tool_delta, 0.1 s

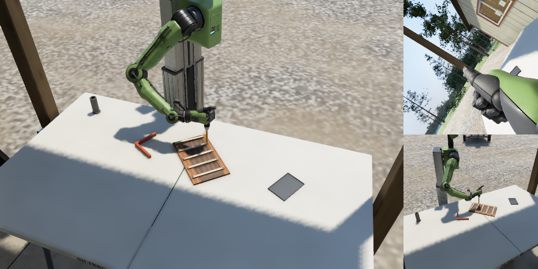R 69 982 1346, 85 -12 51, 50 -5 -86, 0, tips 66 95 80, 23 34 63, 5 31 58, -11 31 59. Base. Camera 1197, -1 65 76, 100 1 0

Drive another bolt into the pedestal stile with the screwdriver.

R499500499500501500500t499501500i499504497m500505497r500503496 B500500500
